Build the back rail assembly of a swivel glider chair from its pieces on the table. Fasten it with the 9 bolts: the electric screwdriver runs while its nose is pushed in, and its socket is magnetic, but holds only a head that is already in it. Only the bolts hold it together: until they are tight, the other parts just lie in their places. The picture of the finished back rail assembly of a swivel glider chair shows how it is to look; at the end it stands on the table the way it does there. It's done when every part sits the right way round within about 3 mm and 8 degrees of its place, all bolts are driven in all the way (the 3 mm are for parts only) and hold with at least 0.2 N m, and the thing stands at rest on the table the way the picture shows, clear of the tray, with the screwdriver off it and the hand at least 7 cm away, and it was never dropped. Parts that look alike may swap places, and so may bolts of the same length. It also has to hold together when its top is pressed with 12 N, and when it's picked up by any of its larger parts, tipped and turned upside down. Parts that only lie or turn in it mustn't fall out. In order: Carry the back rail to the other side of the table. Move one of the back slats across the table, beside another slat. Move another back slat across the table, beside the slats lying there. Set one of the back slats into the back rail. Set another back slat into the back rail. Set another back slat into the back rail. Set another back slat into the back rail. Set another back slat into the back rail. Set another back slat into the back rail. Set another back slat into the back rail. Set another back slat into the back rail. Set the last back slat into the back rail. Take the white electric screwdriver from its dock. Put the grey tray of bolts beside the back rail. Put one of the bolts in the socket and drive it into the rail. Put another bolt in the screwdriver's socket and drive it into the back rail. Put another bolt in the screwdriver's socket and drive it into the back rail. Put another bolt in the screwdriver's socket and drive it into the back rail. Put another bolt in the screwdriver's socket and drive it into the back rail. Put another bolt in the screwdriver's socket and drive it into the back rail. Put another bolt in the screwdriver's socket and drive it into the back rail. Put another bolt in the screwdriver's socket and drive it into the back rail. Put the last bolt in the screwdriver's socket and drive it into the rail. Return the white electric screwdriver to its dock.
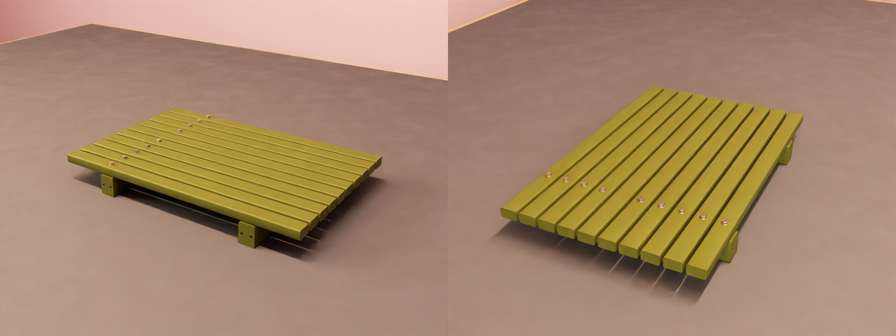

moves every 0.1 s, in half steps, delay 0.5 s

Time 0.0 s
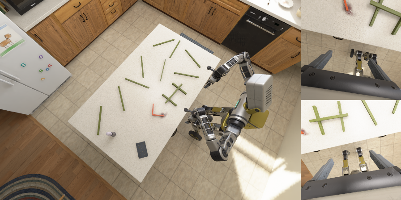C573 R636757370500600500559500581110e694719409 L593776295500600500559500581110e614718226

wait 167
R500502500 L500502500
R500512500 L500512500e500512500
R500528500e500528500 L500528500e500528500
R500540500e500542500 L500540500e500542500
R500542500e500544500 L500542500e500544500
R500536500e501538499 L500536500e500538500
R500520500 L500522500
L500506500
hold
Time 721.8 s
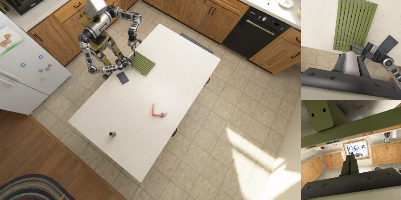C573 R462821482572510569431500572004e353804426 L462786482499600500441500419034e472752550

R493502493499500501500
R482504479496500504500
R485510467488500514500
R506522469474498528500
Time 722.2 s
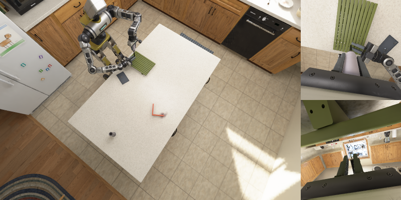C573 R462821482572509569431500572014e353804427 L462786482499600500441500420034e472752550

R527528479466498536500e564412454 L499506501e501494504
R541528499467500535500 L498524507e504492513
R539526515471502531488 L497534508499498499500
R531522515477502525500 L499534504e504508510
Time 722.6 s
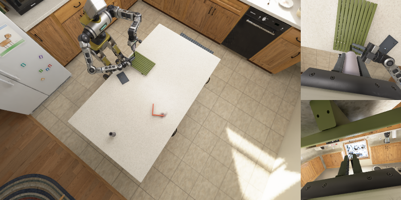C573 R460821480572511569431500572012e352803425 L462786482499600500441500419034e472752550

R518522507484502518500 L499530499
R506520503 L499522499
R500514500 L499516499
R500510500
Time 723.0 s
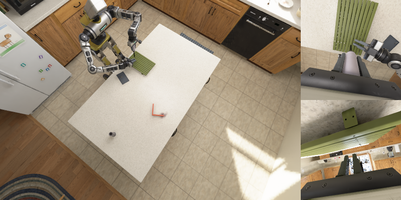C573 R465827476565542564430500571012e363786417 L462789482499600500441500420034e472751551

R500502500 L500500500
R499500501
hold
hold
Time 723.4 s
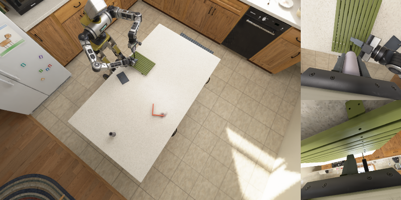C573 R469831478559557557431499572000e375776418 L462796483500600500441500419034e473754553

hold
hold
hold
hold
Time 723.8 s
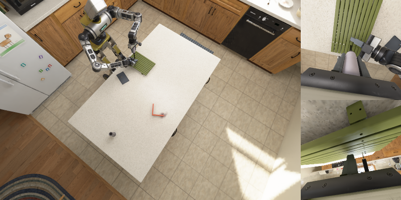C573 R469833478559557557431499572000e375777418 L462797483500600500441500419034e473754553

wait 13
L497500503
L491504506
L490506507
L493506504
L499504501
L500504500
L500506500
L501508499
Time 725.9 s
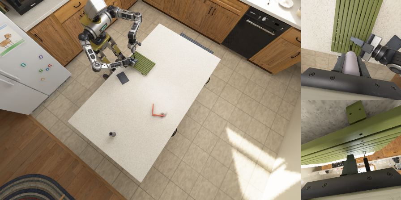C573 R469833478559557557431499572000e375777418 L460798483500600500441500419034e473755553

L501508499
hold
hold
hold
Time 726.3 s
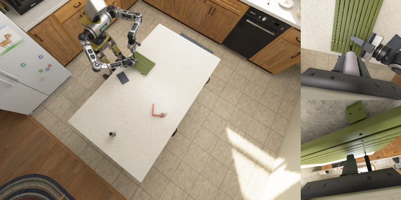C573 R469833478559557557431499572000e375777418 L460799484500600500441500419034e474756554

hold
hold
L499502499
L499504499
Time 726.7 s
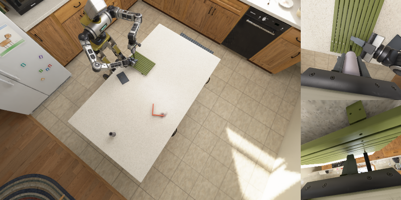C573 R469833478559557557431499572000e375777418 L460801483500600500441500419034e474757554

L499506499
hold
L500504500
L500508500
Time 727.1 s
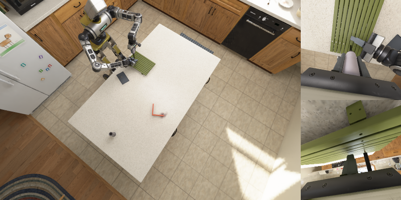C573 R469833478559557557431499572000e375777418 L460801483500600500441500419034e474757553

hold
L500508500
L500508500
L500510500
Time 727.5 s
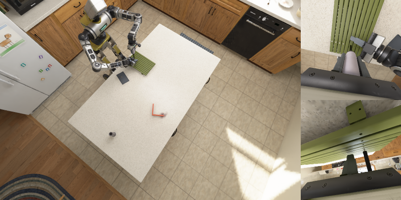C573 R469833478559557557431499572000e375777418 L460802483500600500441500419034e473757553

hold
hold
hold
hold
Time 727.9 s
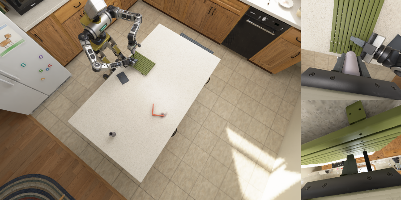C573 R469833479559557557431499572000e375777418 L460802483500600500441500419034e473757553

hold
L501508499
hold
hold
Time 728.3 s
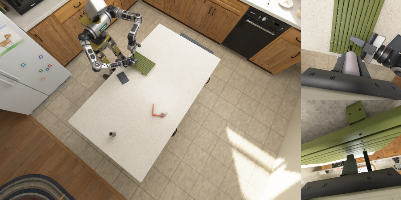C573 R469833479559557557431499572000e375777418 L460802483500600500441500419034e473757553

L500508500
hold
hold
hold
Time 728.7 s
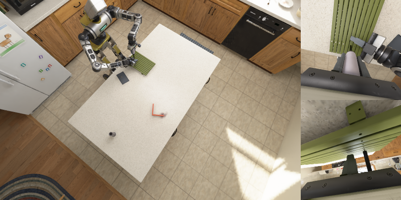C573 R469833479559557557431499572000e375777418 L460803483500600500441500419034e473757553

L501510499
hold
hold
L500510500
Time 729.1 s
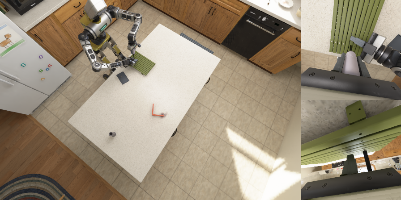C573 R469833479559557557431499572000e375777418 L460803483500600500441500419034e473758553

hold
hold
hold
hold
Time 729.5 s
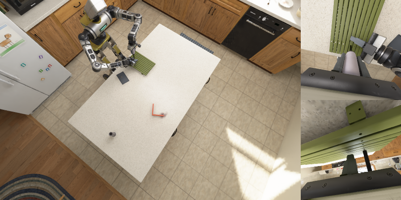C573 R469833479559557557431499572000e375777418 L460803483500600500441500419034e473758553

hold
hold
hold
hold
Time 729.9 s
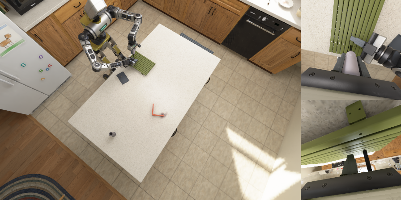C573 R469833479559557557431499572000e375777418 L460803483500600500441500419034e473758553

hold
L501510499
hold
hold
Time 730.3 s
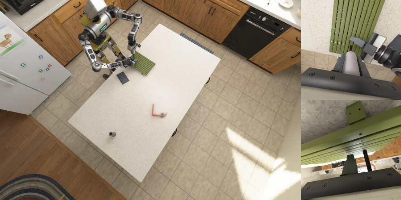C573 R469833479559557557431499572000e375777418 L460803483500600500441500419034e473758553

hold
hold
L500510500
hold
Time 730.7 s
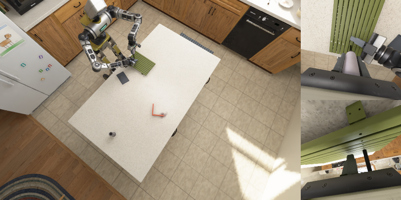C573 R469833479559557557431499572000e375777418 L460803483500600500441500419034e473758553

hold
hold
hold
hold
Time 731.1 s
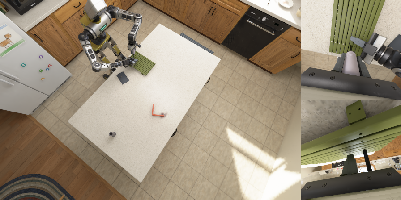C573 R469833479559557557431499572000e375777418 L460804483500600500441500419034e473758553

hold
hold
hold
L501510499
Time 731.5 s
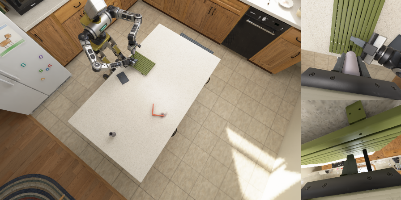C573 R469833479559557557431499572000e375777418 L460804483500600500441500419034e473758553

hold
hold
hold
hold
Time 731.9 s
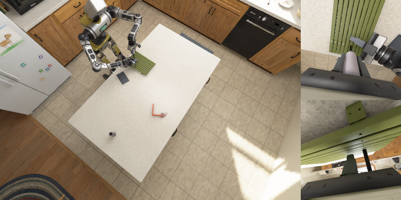C573 R469833479559557557431499572000e375777418 L460804483500600500441500419034e473758553

hold
hold
Le486600486
hold
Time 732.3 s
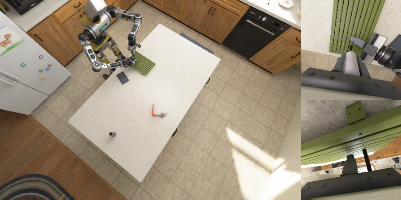C573 R469833479559557557431499572000e375777418 L460804483500600500441500419034e473758553

L503512500
hold
L500510500
hold
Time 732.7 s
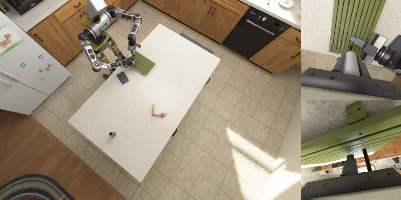C573 R469832479559557557431499572000e375777418 L460804483501600500441501419034e472766551

hold
L501510499
hold
hold
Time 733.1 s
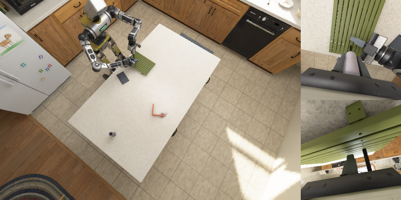C573 R469832479559557557431499572000e375777418 L460804483500600500441500419034e472770551

Le497516500
L500510500
hold
hold
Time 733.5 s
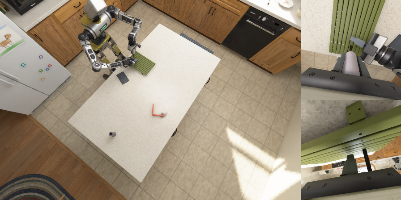C573 R469832479559557557431499572000e375777418 L460804483500600500441500419034e472770551

L501510499
hold
hold
hold
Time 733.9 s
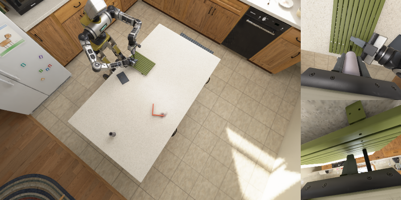C573 R469833479559557557431499572000e375777418 L460804483500600500441500419034e471772551

hold
hold
hold
hold
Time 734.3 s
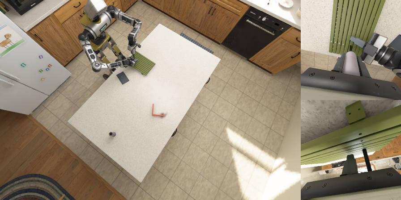C573 R469832479559557557431499572000e375777418 L460804483500600500441500419034e471772551

hold
hold
hold
hold
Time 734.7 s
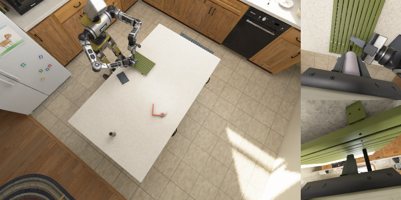C573 R469832479559557557431499572000e375777418 L460804483500600500441500419034e471772551

hold
hold
hold
hold
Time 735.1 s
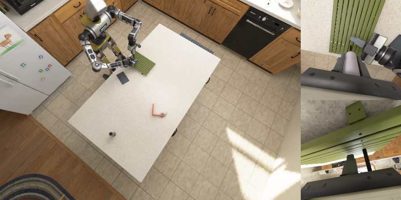C573 R469833479559557557431499572000e375777418 L460804483500600500441500419034e471772551

hold
hold
hold
hold
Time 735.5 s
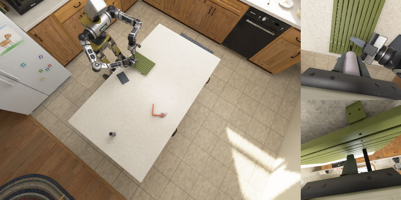C573 R469832479559557557431499572000e375777418 L460804483500600500441500419034e471772551

hold
hold
hold
hold
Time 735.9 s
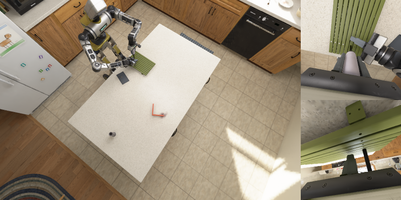C573 R469832479559557557431499572000e375777418 L460804483500600500441500419034e471772551

hold
R501504499
R501510499
R500512500 L500508500
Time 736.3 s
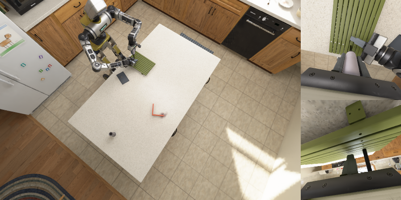C573 R469832479559557557431499572000e375777418 L460804483500600500441500419034e471772551

R500508500 L501504499e503494503
R501506499 L501498499
L500494500e504482504
R500506500499500501500 L499490499
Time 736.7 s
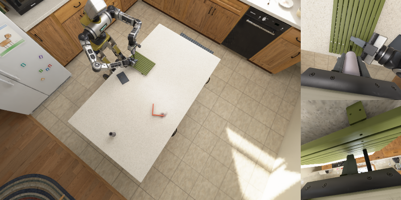C573 R469833478559557557431499572000e375778418 L460804483500600500441500419034e471772551

L499484499e504476501
L500482497
hold
hold
